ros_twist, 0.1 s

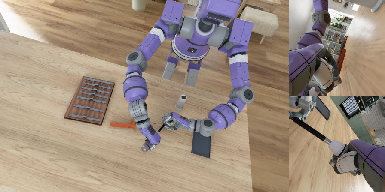R 732 -110 32, 36 -4 -93, 28 96 7, 0, tips 35 64 102, 20 38 68, 5 37 67, -9 34 62. L 588 -66 28, 38 -66 -65, 50 74 -46, 0, tips 17 -39 106, 20 -52 108, 6 -45 63, -10 -44 56. Base. Camera 1077 -156 902, -59 -5 -81, -26 96 13

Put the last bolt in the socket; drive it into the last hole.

right_twist: {linear: {x: 0.000, y: 0.000, z: 0.000}, angular: {x: 0.00, y: 0.00, z: 0.00}}
right_gripper: {position: 0.000}
right_thumb: {thumb_x: 0.000, thumb_y: 0.000, thumb_z: 0.000}
right_index: {index_x: 0.000, index_y: 0.000, index_z: 0.000}
right_middle: {middle_x: 0.000, middle_y: 0.000, middle_z: 0.000}
right_ring: {ring_x: 0.000, ring_y: 0.000, ring_z: 0.000}
left_twist: {linear: {x: 0.002, y: -0.006, z: -0.010}, angular: {x: 0.26, y: 0.35, z: -0.27}}
left_gripper: {position: 0.000}
left_thumb: {thumb_x: 0.000, thumb_y: 0.000, thumb_z: 0.000}
left_index: {index_x: 0.000, index_y: 0.000, index_z: 0.000}
left_middle: {middle_x: 0.000, middle_y: 0.000, middle_z: 0.000}
left_ring: {ring_x: 0.000, ring_y: 0.000, ring_z: 0.000}
cmd_vel: {linear: {x: 0.000, y: 0.000}, angular: {z: 0.00}}
